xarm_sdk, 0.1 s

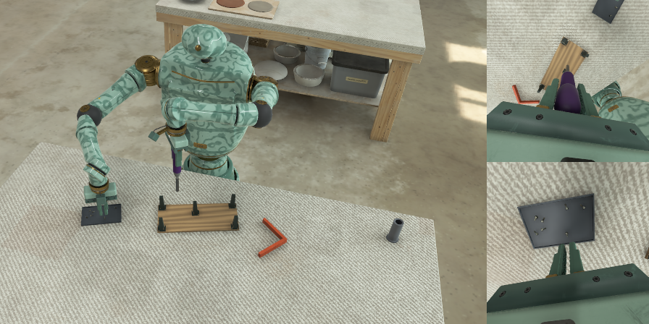R 606 -247 57, 0 0 -100, -46 89 0, 8. L 522 15 309, 0 -1 -100, -82 -57 0, 35. Base. Camera 1794 445 1441, -76 -12 -65, -21 98 7
right.set_servo_cartesian([605.8, -247.0, 56.6, -179.8, 0.1, -152.6])
right.set_gripper_position(62)
left.set_servo_cartesian([522.3, 15.1, 308.9, 179.8, -0.5, -55.1])
left.set_gripper_position(271)
base.move(0.0, 0.0, 0.0)

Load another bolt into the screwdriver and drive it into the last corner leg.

right.set_servo_cartesian([603.6, -255.1, 52.6, -179.8, 0.0, -158.0])
right.set_gripper_position(70)
left.set_servo_cartesian([522.0, 15.0, 309.9, 179.8, -0.5, -55.1])
left.set_gripper_position(194)
